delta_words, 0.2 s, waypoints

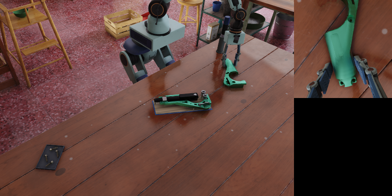R 485 855 1241, 2 99 -17, -100 0 -8, 58. Base. Camera 880, 0 68 74, 100 0 0

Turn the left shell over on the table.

R right 0 tipaway 0 open 10
